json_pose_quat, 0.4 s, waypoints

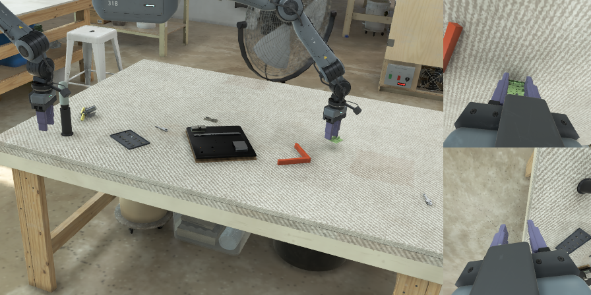R 378 -260 912, 0 -1 -100, -100 10 0, 44. L 110 801 809, 0 0 -100, -72 70 0, 35. Base. Camera 1974 327 1663, -89 1 -45, -1 100 6
{"right": {"position": [0.378, -0.260, 0.912], "rotation": [0.005, 0.672, -0.740, 0.003], "gripper": 0.044}, "left": {"position": [0.110, 0.801, 0.809], "rotation": [0.002, -0.388, 0.922, -0.001], "gripper": 0.035}, "base": [0.000, 0.000, 0.000]}

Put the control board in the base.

{"right": {"position": [0.380, -0.259, 0.912], "rotation": [0.004, 0.672, -0.740, 0.003]}, "left": {"position": [0.111, 0.802, 0.809], "rotation": [0.002, -0.388, 0.921, -0.001], "gripper": 0.000}, "base": [-0.056, -0.057, 0.077]}
